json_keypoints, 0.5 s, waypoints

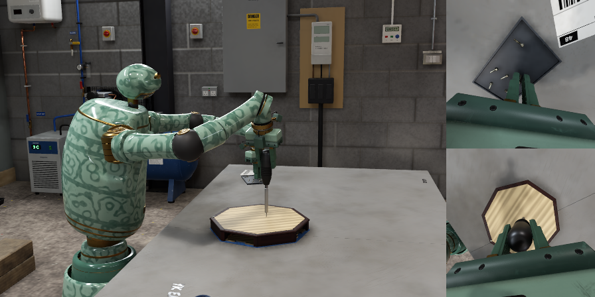R 604 -240 984, 13 23 -96, 87 -50 -1, 36. L 634 413 779, 1 -1 -100, 80 59 0, 7. Base. Camera 417 -1952 1373, 3 98 -19, 100 -3 -2
{"right": {"points": [589.3, -267.4, 1099.9, 580.1, -225.9, 984.3, 628.6, -253.6, 984.0]}, "left": {"points": [632.7, 414.2, 898.9, 644.6, 420.9, 778.9, 622.5, 404.6, 778.9]}, "base": [0.0, 0.0, 0.000]}

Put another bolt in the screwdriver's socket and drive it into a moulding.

{"right": {"points": [589.0, -268.0, 1099.2, 584.2, -228.9, 983.6, 624.0, -251.6, 983.3]}, "left": {"points": [632.0, 414.1, 894.1, 644.6, 421.2, 774.1, 621.5, 404.1, 774.1]}, "base": [0.0, -0.1, 0.000]}
